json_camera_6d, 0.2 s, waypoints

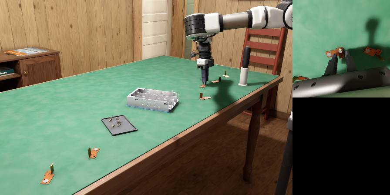R 326 -100 1497, 8 95 30, 58 -29 76, 23. Base. Camera 1224, 0 -94 -35
{"arm": {"position": [0.326, -0.100, 1.497], "rotation": [-0.812, -0.119, 0.572, 0.579, -0.290, 0.762], "gripper": 0.023}, "base": [0.000, 0.000, 0.000]}

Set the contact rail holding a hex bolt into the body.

{"arm": {"position": [0.330, -0.098, 1.496], "rotation": [-0.810, -0.199, 0.552, 0.587, -0.284, 0.759], "gripper": 0.028}, "base": [0.000, 0.000, 0.000]}
